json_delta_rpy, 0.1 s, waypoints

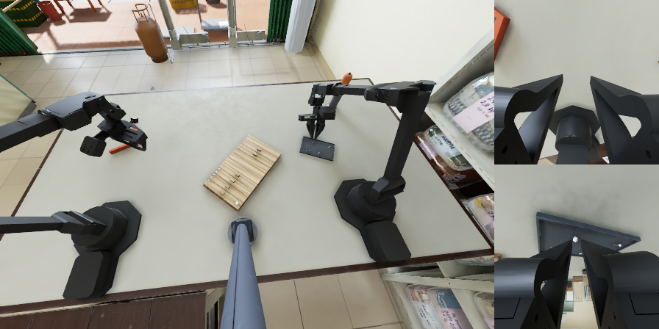R 378 -362 31, -60 1 -80, -2 -100 0, 11. L 302 342 149, 1 0 -100, -48 -88 -1, 34. Head -6 60. Camera -94 -7 652, 50 -5 -87, -10 -100 0

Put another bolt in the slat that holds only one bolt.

{"right": {"position": {"x": -10.7, "y": 1.6, "z": -8.4}, "rotation": {"roll": 0.2, "pitch": 0.1, "yaw": 0.5}}, "left": {"position": {"x": -0.2, "y": 0.0, "z": -0.5}, "rotation": {"roll": 0.1, "pitch": 0.3, "yaw": -0.3}}}
